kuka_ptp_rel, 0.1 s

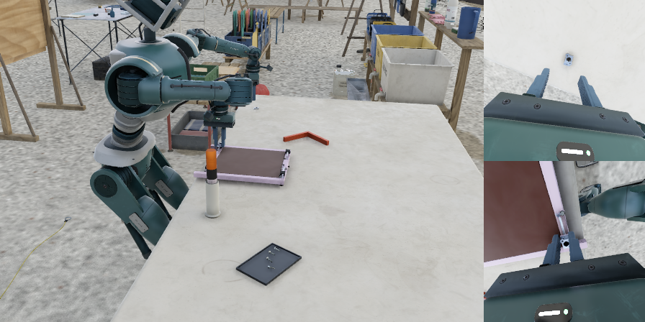R joints 89 -10 -105 106 -96 76 29, 236 113 49, 0 1 -100, -100 2 0, 17. L joints 65 96 -84 67 -80 74 -17, 277 704 65, 0 0 -100, 24 -97 0, 56. Torso joints 331. Base. Camera 589 -1559 738, -14 90 -41, 99 16 1

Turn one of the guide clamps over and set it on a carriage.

R: PTP_REL {A1 -0.03, A2 0.07, A3 0.00, A4 0.06, A5 -0.06, A6 -0.08, A7 0.02}
R: GRIP(31.6)
